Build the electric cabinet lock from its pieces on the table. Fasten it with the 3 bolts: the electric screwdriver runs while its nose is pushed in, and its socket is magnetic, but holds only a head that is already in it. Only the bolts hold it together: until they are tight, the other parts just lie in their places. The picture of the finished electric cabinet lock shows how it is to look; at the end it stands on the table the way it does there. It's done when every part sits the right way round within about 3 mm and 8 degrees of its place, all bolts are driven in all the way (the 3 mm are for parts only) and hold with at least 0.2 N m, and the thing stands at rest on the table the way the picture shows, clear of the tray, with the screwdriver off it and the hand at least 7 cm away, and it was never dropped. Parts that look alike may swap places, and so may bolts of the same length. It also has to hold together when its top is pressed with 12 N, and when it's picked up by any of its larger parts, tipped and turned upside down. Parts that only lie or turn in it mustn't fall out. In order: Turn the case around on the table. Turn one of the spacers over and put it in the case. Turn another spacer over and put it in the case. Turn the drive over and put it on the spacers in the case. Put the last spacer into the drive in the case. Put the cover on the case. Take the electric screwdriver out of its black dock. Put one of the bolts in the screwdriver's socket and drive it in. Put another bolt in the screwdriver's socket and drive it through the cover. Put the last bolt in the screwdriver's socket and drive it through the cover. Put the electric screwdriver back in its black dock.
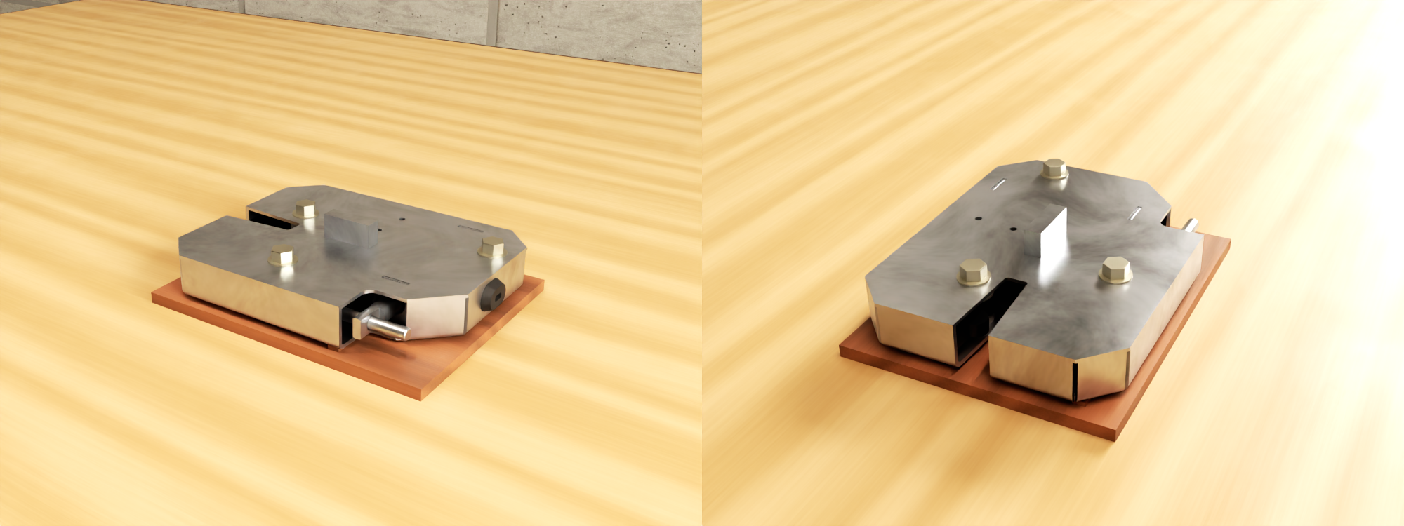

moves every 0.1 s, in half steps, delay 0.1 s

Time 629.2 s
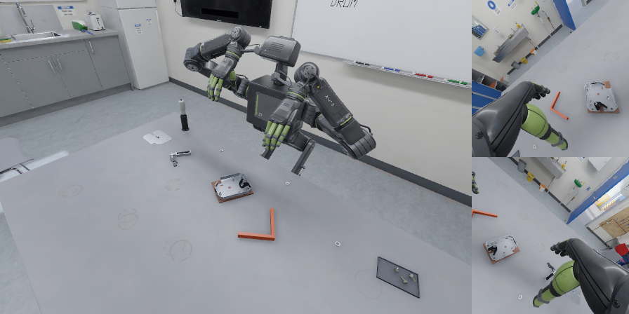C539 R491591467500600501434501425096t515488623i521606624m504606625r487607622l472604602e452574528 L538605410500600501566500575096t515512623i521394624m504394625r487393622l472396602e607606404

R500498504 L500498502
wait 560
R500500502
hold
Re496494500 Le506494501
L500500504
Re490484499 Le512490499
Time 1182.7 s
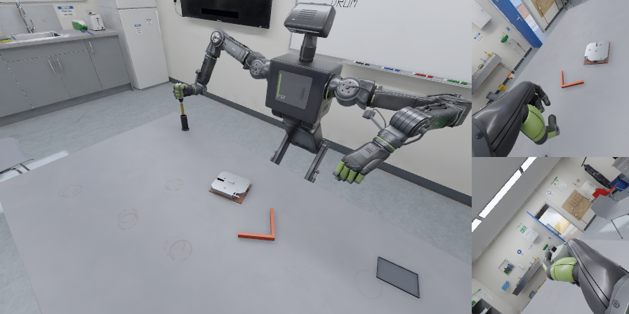C539 R425614527505487401401485497000t537565602i520534573m505533572r491530567l479530564e479563590 L589619372499600502594500533011t518471607i518435608m506457574r490459566l479461560e677579414

R502524498
R502532500t498508495
R500546500
R498552500r500513484
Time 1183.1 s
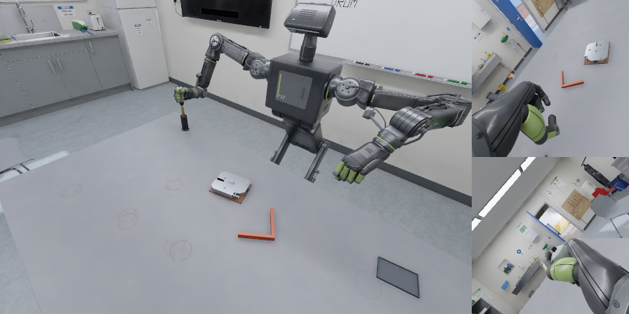C539 R426620527505487401401485497000t537565602i520534573m505533572r491530567l479530564e478568590 L589619372499600502594500533011t518471607i518435608m506457574r490459566l479461560e677579414

R500552500l498509485
R502544500
R502532500
R500520498t497508495
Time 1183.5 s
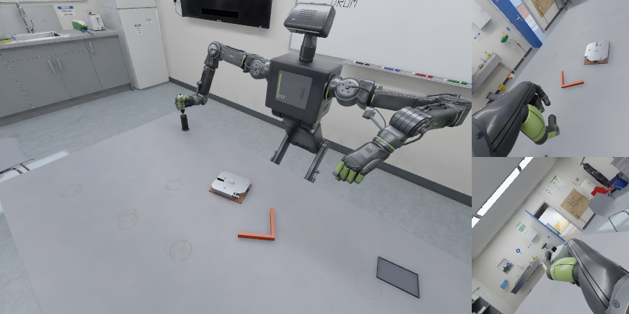C539 R425632528505487401401485497000t537565602i520534573m505533572r491530567l479529564e475578590 L589619372499600502594500533011t518471607i518435608m506457574r490459566l479461560e677579414

R500508498m501509485l499510485
hold
hold
hold
hold
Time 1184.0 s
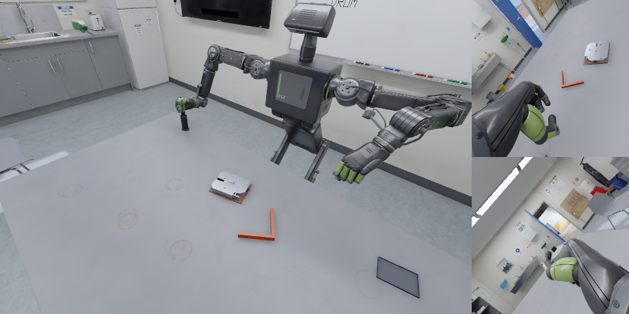C539 R425635527505487401401485497000t537565602i520534573m506533572r491530567l479530564e474581589 L589619372499600502594500533011t518471607i518435608m506457574r490459566l479461560e677579414

hold
Rm500509484
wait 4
Rm499509484l499510484
hold
hold
R502498498
R502502498
R502506496t496508495
R502508498i502508481
R502510500
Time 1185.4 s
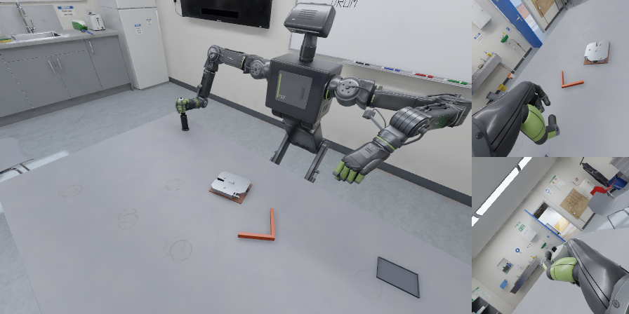C539 R425636527505487401401485497000t537565602i520534573m505533572r491530567l479530564e474582589 L589619372499600502594500533011t518471607i518435608m506457574r490459566l479461560e677579414

R502512500
R502510498m500509485
hold
hold
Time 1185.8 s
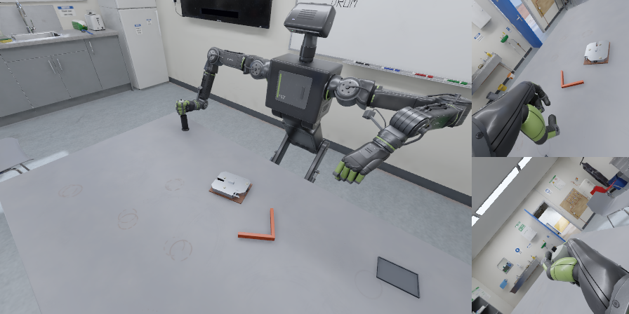C539 R426639527505487401401485497000t536565602i520534573m505533572r491530567l479530564e474585589 L589619372499600502594500533011t518471607i518435608m506457574r490459566l479461560e677579414

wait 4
Rt497508495
hold
hold
hold
Rm501509484r499513483
hold
hold
Rt499500500i501505493m500505494r500504495l499506493
Rt499498503i501502499m500504495
Rt497486512i501501517m499505507r500503499l500505493
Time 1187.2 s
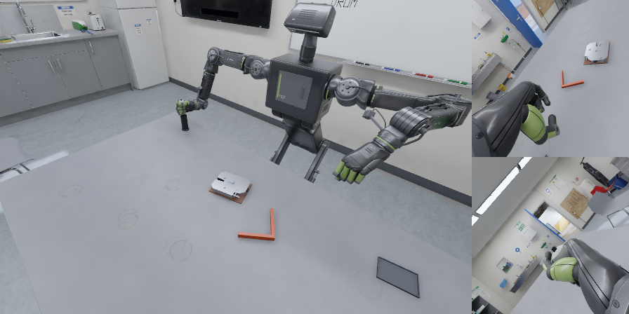C539 R426639527505488401401485497000t537564602i520535574m506534573r490530568l479530565e474585589 L589619372499600502594500533011t518471607i518435608m506457574r490459566l479461560e677579414

R500500500t493465522i502521544m499519534r499507523l500502505
Rt484441519i503557550m499551549r498532548l498516533
Rt483445510i502561534m499559542r496566550l493549543
Rt486460500i499545507m499552518r498567529l494567529
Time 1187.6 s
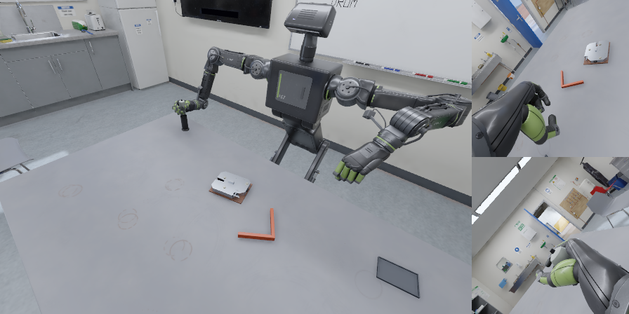C539 R426639527505488401401485497035t527519627i522571626m504565618r489546606l477536587e474584589 L589619372499600502594500533011t518471607i518435608m506457574r490459566l479461560e677579414

Rt492479496i498519497m500527502r499545505l495557504
Ri499510497m500513499r501518498l500524495
Ri500507498r500507498l501509496
Ri500503499r500503499l500504498
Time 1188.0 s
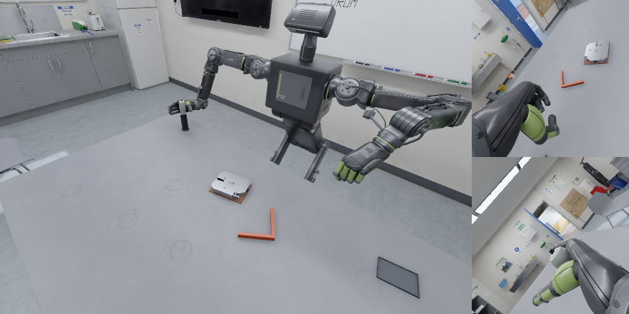C539 R426639527505489401401485497096t516489623i521603625m504605625r488605622l472600605e474584589 L589619372499600502594500533011t518471607i518435608m506457574r490459566l479461560e677579414

Ri500501500
hold
Ri500501500
hold
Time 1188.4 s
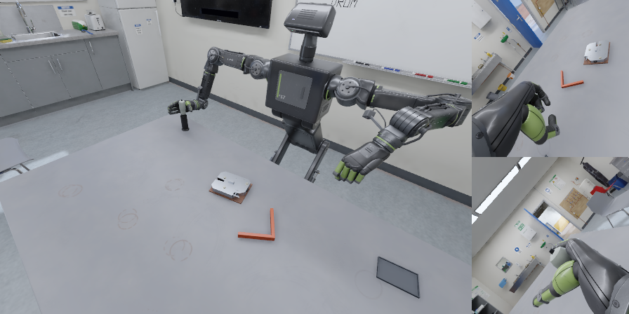C539 R426639527505489401401485497096t515488623i521606624m504606625r487607621l472604602e474584589 L589619372499600502594500533011t518471607i518435608m506457574r490459566l479461560e677579414

hold
R502498498
R501496510
R499496526
R497496546
R496496562
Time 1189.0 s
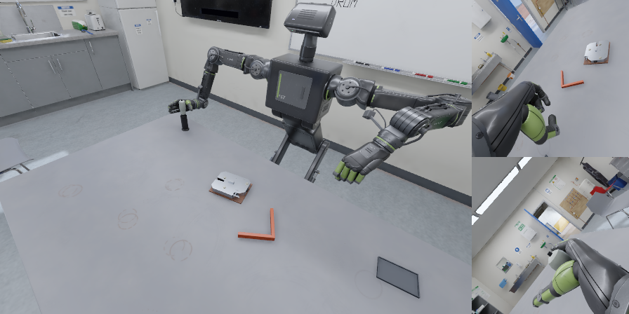C539 R425638531505488401401485497096t515488623i521606624m504606625r487607621l472604602e474584589 L589619372499600502594500533011t518471607i518435608m506457574r490459566l479461560e678579414

R495492572
R496484576
R498462574
R499440566
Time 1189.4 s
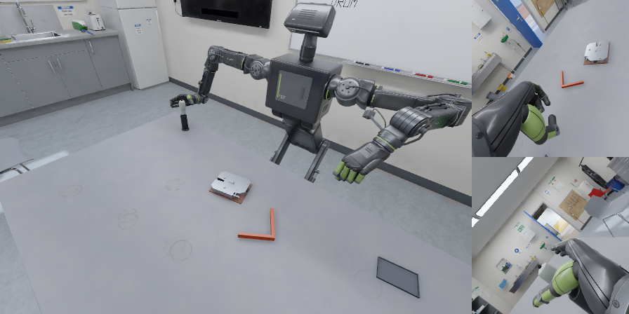C539 R424636547505488401401485497096t515488623i521606624m504606625r487607621l472604602e474582589 L589619372499600502594500533011t518471607i518435608m506457574r490459566l479461560e677579414

R499438550
R497448534
R496470518
R499490506
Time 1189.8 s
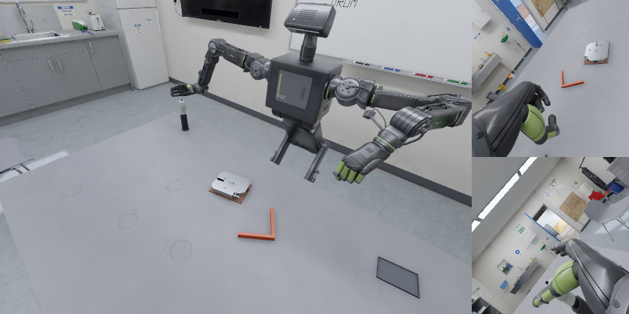C539 R424624558505488401401485497096t515488623i521606624m504606625r487607621l472604602e476572589 L589619372499600502594500533011t518471607i518435608m506457574r490459566l479461560e677579414

hold
hold
hold
R500498498
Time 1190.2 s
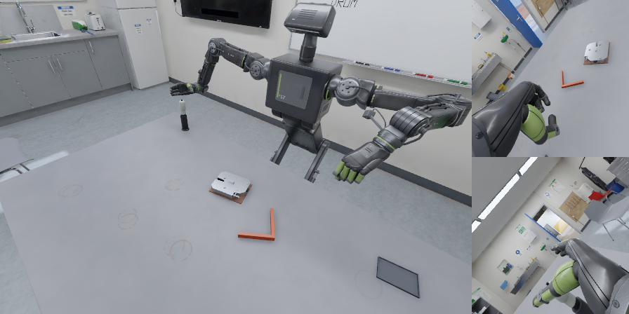C539 R424624558505488401401485497096t515488623i521606624m504606625r487607621l472604602e476572589 L589619372499600502594500533011t518471607i518435608m506457574r490459566l479461560e677579414

hold
hold
hold
hold
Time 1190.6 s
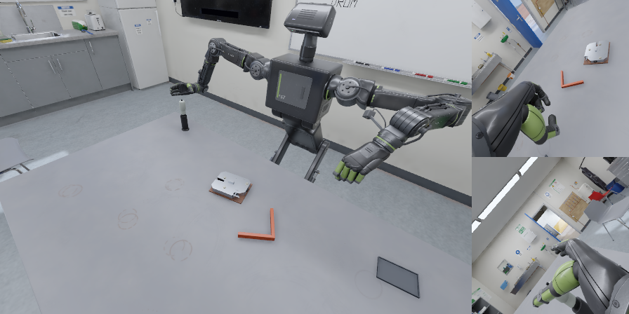C539 R424624558505488401401485497096t515488623i521606624m504606625r487607621l472604602e476572589 L589619372499600502594500533011t518471607i518435608m506457574r490459566l479461560e677579414

done
